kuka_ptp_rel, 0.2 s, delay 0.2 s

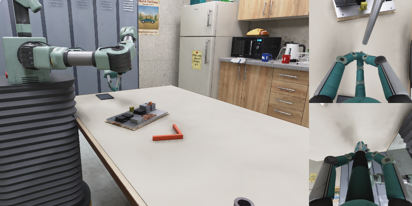R joints 88 41 -69 104 -99 92 77, 486 -75 240, 1 58 -81, -77 53 37, 27, tips 0 -22 146, 19 10 146, -17 11 145. L joints 81 38 -85 105 -100 69 -95, 487 36 106, 0 -59 -81, -75 -54 39, 0, tips 0 4 145, 5 -1 145, -5 -4 146. Torso joints 274. Base. Camera -12 -1334 421, 48 83 -27, 87 -50 1

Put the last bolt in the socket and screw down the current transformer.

R: GRIP(12.1)
L: PTP_REL {A1 0.79, A2 -0.93, A3 0.22, A4 0.03, A5 -0.10, A6 0.46, A7 1.12}
L: GRIP(23.6)
